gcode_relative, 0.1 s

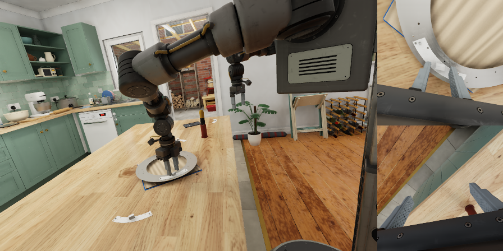R 511 -334 205, 0 0 -100, 0 100 0, 110. L 542 247 45, 1 -1 -100, 6 -100 1, 36. Base. Camera -26 692 440, 67 -69 -28, -74 -66 -15

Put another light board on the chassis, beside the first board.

T2 G91 G1 X-0.3 Y0.2 Z8.9
